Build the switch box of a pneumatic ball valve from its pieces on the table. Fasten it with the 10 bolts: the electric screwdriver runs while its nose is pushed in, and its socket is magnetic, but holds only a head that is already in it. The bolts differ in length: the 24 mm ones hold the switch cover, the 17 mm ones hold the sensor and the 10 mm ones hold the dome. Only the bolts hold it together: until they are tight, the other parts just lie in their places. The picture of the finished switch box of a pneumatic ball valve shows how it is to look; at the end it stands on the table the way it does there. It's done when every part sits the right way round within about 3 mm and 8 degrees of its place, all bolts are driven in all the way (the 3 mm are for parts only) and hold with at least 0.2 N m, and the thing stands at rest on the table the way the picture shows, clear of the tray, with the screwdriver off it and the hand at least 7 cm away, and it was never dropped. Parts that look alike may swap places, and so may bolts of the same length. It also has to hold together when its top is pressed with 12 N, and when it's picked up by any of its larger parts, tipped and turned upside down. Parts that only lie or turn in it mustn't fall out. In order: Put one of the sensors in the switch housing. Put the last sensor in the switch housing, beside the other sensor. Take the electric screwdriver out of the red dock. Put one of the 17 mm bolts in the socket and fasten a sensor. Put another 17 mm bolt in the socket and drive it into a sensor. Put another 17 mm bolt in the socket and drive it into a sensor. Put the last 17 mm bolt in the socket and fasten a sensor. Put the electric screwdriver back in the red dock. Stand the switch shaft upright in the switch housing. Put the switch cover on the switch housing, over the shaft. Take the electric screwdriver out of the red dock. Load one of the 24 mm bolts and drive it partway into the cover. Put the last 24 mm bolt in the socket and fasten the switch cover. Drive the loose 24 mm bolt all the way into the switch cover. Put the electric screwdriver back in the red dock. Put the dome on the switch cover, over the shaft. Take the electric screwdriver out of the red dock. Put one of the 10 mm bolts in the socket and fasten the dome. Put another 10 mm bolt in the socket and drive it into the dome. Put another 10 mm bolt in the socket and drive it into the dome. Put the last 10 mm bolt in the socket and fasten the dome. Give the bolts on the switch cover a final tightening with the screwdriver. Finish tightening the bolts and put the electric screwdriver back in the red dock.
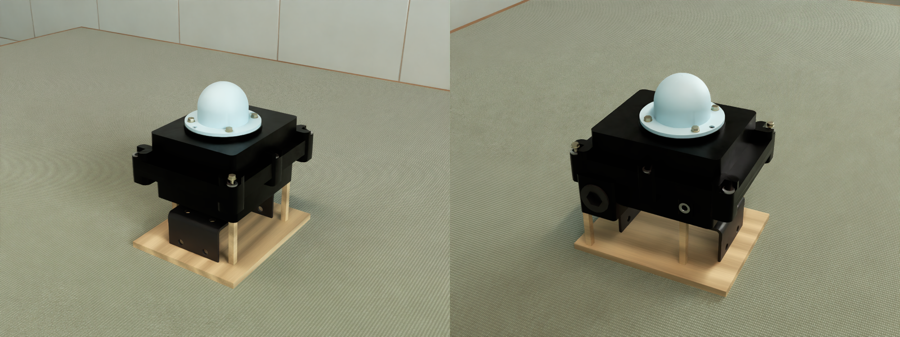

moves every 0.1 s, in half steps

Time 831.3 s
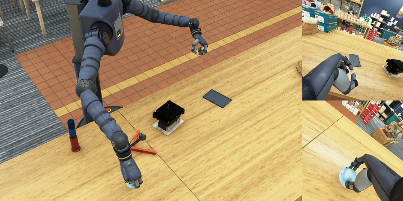C542 R479826484497599514550513415038t515516624i524569625m506569625r489543556l478542551e422759561 L566809701462561431413500549004t518467607i518439608m506457574r490460566l479461560e500793793

R460388424468506493500 L498500444500510500500 B500500511
R425444449484508499500 L499498441500510500500
R424492474497510499500 L496498449500510500500
R450504488 L497498466
